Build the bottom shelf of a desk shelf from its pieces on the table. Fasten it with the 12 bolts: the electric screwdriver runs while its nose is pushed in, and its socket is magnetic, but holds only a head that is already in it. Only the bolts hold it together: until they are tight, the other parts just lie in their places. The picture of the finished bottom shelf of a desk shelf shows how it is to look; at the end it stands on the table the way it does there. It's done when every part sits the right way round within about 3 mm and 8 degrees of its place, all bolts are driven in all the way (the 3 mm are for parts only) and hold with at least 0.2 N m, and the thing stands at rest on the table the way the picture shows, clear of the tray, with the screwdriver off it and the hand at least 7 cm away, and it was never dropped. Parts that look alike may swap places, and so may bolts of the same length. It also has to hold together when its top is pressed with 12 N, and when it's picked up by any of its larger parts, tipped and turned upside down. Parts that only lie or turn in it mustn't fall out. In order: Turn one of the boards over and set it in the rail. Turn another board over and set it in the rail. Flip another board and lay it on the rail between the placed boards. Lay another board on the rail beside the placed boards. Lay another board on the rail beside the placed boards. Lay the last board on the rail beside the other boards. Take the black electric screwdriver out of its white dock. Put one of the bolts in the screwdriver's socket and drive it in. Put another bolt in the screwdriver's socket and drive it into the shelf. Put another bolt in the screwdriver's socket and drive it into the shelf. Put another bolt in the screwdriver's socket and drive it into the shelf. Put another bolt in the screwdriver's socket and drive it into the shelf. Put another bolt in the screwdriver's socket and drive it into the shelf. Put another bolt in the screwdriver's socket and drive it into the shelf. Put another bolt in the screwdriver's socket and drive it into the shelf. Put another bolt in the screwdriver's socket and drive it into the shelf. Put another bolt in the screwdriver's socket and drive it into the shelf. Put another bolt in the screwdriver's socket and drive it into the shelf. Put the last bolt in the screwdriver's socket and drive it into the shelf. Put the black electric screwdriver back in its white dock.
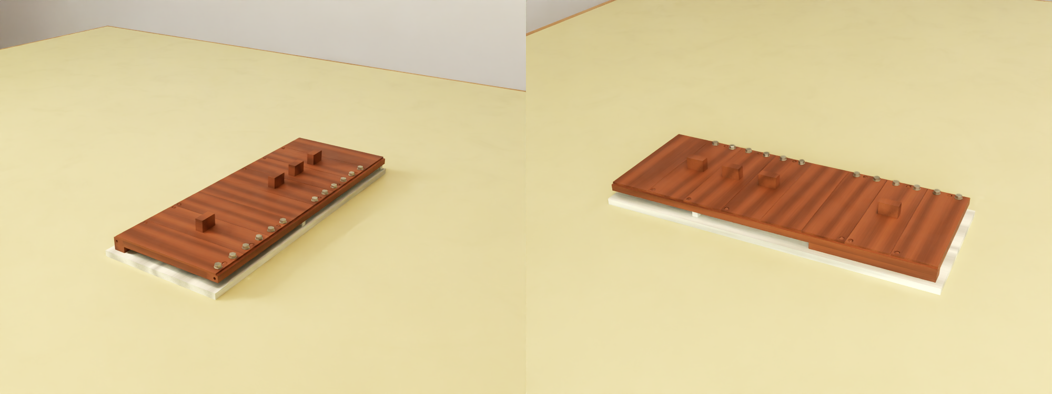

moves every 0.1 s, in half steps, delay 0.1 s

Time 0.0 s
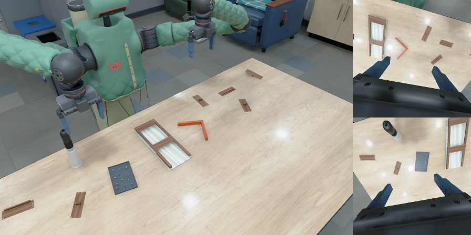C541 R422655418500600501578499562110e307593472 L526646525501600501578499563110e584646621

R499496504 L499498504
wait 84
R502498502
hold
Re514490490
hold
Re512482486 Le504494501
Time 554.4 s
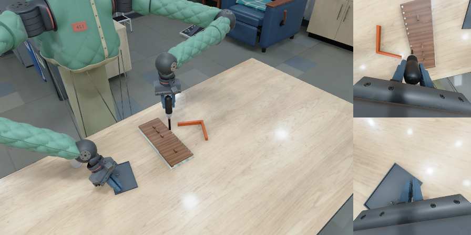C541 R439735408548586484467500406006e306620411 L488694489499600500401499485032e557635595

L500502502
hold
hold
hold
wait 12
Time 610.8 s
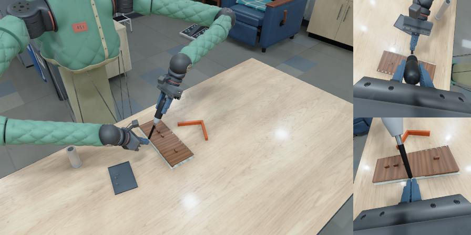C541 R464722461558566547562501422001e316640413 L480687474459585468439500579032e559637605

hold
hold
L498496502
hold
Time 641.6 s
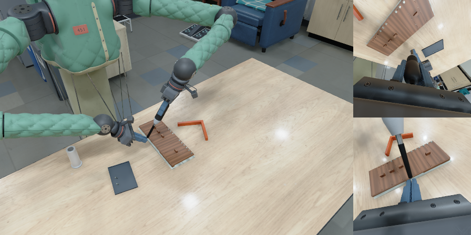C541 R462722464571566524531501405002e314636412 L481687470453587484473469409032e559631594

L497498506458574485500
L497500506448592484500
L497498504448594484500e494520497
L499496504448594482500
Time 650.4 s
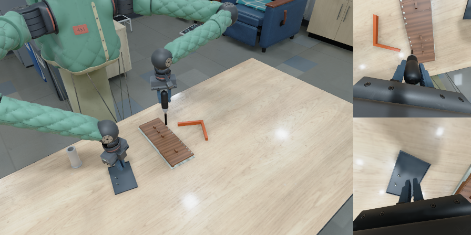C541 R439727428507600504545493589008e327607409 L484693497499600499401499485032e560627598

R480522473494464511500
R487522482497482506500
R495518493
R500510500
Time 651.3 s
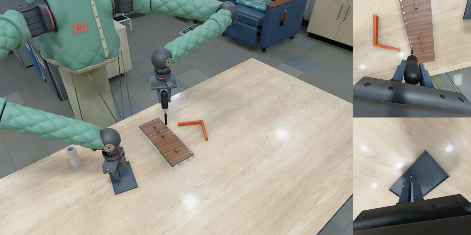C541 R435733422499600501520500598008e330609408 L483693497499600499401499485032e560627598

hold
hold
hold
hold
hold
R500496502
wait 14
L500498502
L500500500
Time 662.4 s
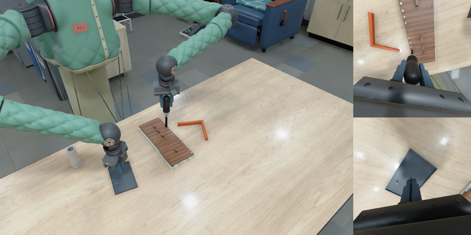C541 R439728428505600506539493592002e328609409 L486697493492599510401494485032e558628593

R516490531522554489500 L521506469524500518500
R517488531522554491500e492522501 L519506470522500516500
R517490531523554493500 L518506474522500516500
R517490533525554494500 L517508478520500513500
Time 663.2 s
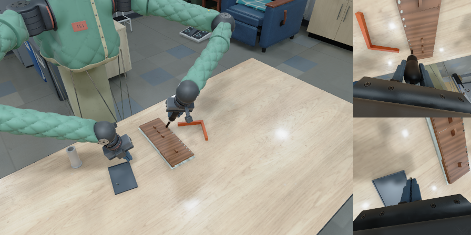C541 R447724441529592525590464527002e319617409 L494701481471587541405478480032e553633577

R517494537532550501500 L502474500
R519496537534548501500e504526501 L500482500
R519496537536546502500
R519494537538546504500 L500496502
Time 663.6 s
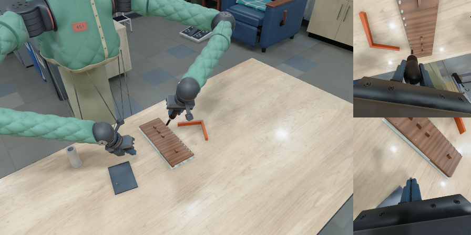C541 R451724448541585534591463482002e317622410 L494697481472587541405478480032e553632577

R518492539538546506500
R516494541540544506500
R518492541542542506500
R520492543539538508500e514530502
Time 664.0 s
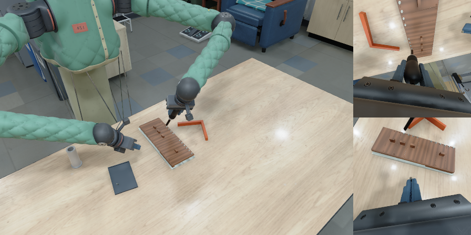C541 R455723455551575542580478444002e315626410 L494697481472587541405478480032e553632577

R522492544535534507500
R520492540526524504500
R519492535514512502500
R511492524506504501500
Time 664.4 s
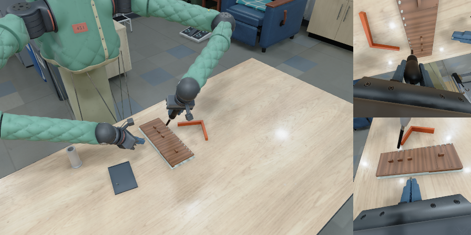C541 R460722464558567547564499423002e317630411 L494697481472587541405478480032e553632577

R504494511
hold
L500496502
hold
hold
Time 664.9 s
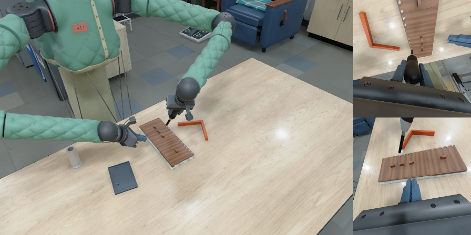C541 R461721466559565548562501422002e319630410 L494697481472587541405478480032e554632577

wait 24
L500492502
L500476502498494500500e501488496
L498460502494484497500
L491450503487468492500
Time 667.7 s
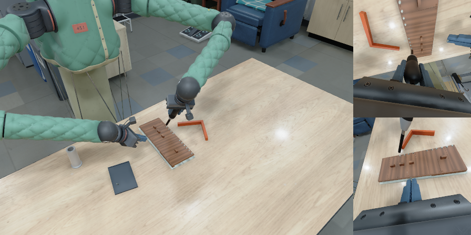C541 R461721466559565548562501422002e319630410 L494696481471587541405478479032e554631577

L485450504483454489500
L481454505481448491500
L479462507481446495500
L475468506482444499500
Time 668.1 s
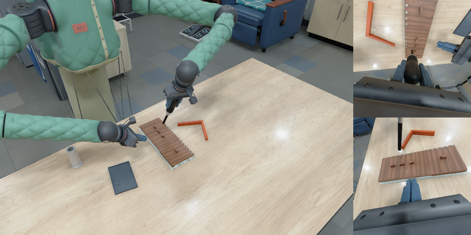C541 R461721466559565548562501422002e319630410 L492687481468592523412481457032e557626587

L473474504481444503500
L473482502483446507500
L473486502482444509500
L469494501484446514500
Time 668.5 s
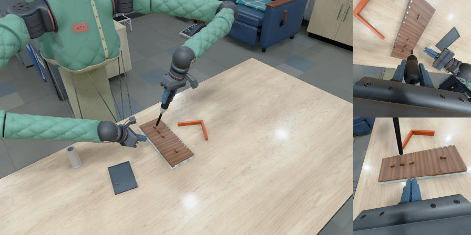C541 R461721466559566548562501422002e319630410 L486681482464593493440471425032e560627600

L468500499483452516500e500522536
L471512493490468513500
L476516488495482507500
L482520487
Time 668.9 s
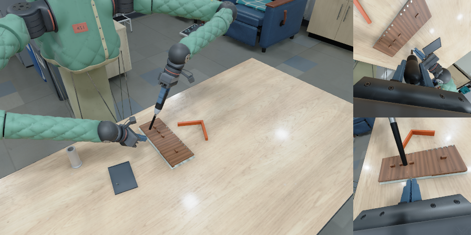C541 R461721466559566548562501422002e319630410 L481681481462588472469459414032e560630608

L487516492
hold
L498498502498500500500
hold
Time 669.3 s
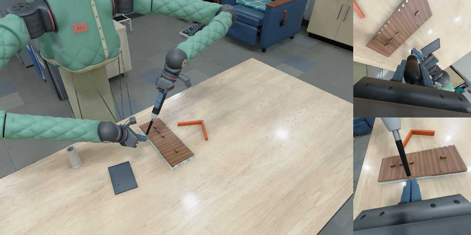C541 R461721466559566548563501422002e319630410 L478685479461587469475458413032e560633606

hold
hold
hold
hold
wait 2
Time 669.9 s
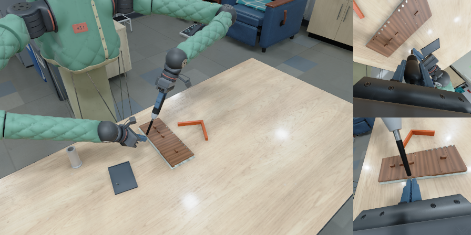C541 R461721466559566548562501422002e319630410 L478685479462587469474457413032e560633606

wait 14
L498498500
L496502497
L496504497
L496502499
L496500501
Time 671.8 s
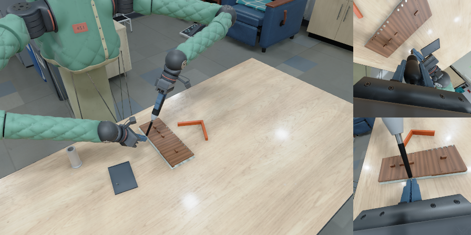C541 R461721466559566548562501422002e319630410 L477686478462587469474457413032e560634605

L496500501498504498500
L498500502484536487500
L497500504467572475500e499500494
L497500506460590468500
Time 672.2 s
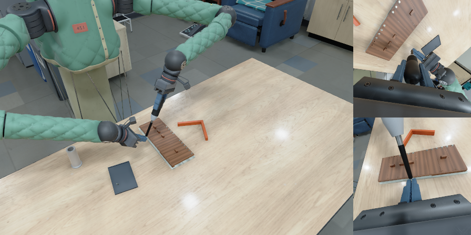C541 R461721466558566548562501422002e319630410 L477687478461587468457453423032e560634605

L497498504459594465500
L499496504459594465500e499500494
L499496504459594465500
L497496504459592465500
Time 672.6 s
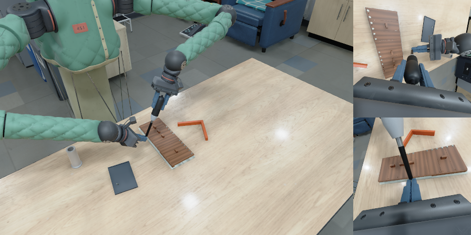C541 R461721466559566548563501422002e319630410 L476687478461586467412455487032e560633606

R498496502 L498496502459594465500e499498492
L500496502459594465500
L500496502457594465500
L500498502466576472500
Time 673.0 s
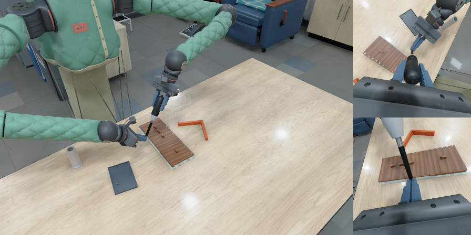C541 R461721466559566548562501422002e319630410 L476687478460586468417481552032e560632606

L500496502482540485500
hold
hold
hold
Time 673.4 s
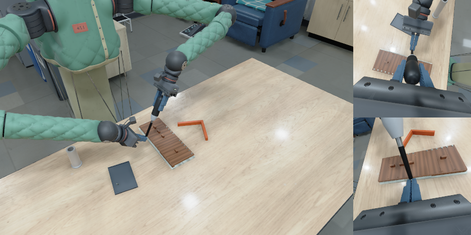C541 R461721466559566548562501422002e319630410 L476687479460586468439501579032e560633607

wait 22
R500498502500500500514
R500498502500500500507
hold
hold
hold
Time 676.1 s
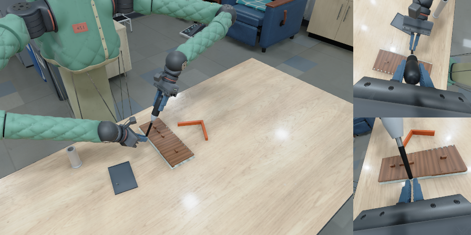C541 R461721466559566548562501422008e319630410 L476687479460586468438501579032e560633607

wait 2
R491504493500500502500 L505488509
R483514479499502504500 L511476520502498498500e504484511
R473516464504508517500e498494500 L514472530512484498500
R467510450507518533500 L511476536525468498500
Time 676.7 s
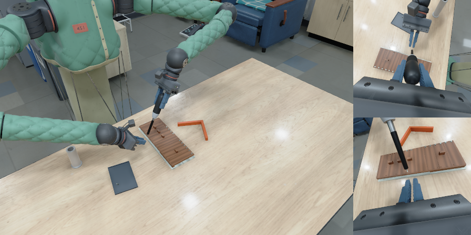C541 R460723464558566547562502422008e317631411 L477685480461586468438500578032e560631608

R468502445509526548500 L508484538531456497500
R468502446508528554500 L504492537533450493500
R470498445506532555500 L503494535532448491500
R470498445503534557500 L501498533530448490500
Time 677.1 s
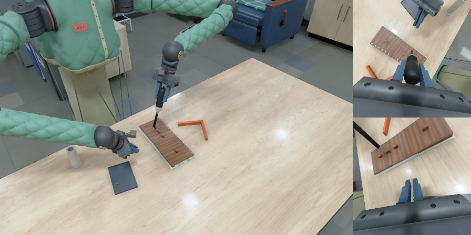C541 R453725453543579544544524413008e321619409 L480682488472593477418489555032e561625608

R470498447499536557500e569436496 L501502535528446488500
R470498447496536554500e557462499 L499504534526446486500
R470498447493538556500e553480500 L497508534523446483500
R467504448492538555500e546504501 L497518532521446483500
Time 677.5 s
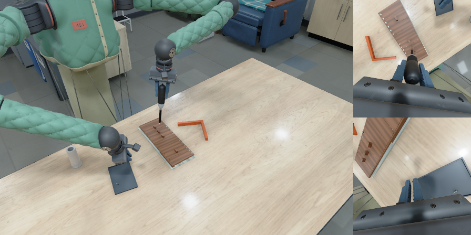C541 R447725440519591537507536407008e330606408 L480683494487599489402489517032e561619602

R472498447488538551500e548502501 L500520526516460488500
R472496445484540550500e546510501 L504528525509476493500
R471496449482538550500e552506502 L504526517503490496500
R467506450481536548500e558512505 L500526510
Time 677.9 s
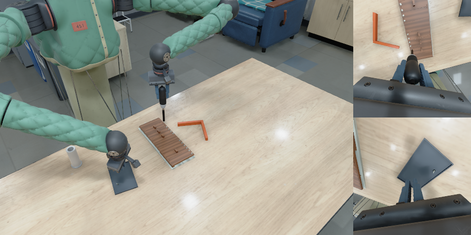C541 R439725427489596527463521409008e337605409 L481689500499600499401498485032e560620599

R473512453482530538500e542530502 L499516506
R478518460486518522500 L500502502
R482522473492508513500
R489528490
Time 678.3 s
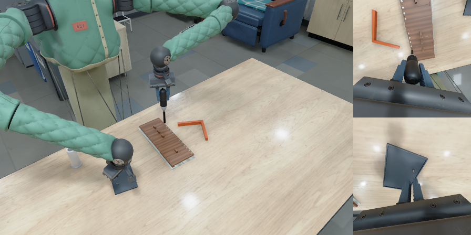C541 R434729417471593521444501417008e342608409 L482693501499600499401499485032e560622599

R496516499
hold
hold
L498496502
hold
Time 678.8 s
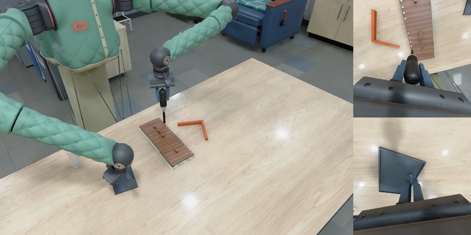C541 R433732417469593520444500417008e344610409 L481693501499600499401499485032e560622599

hold
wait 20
L500498502
L500500502
L500502502
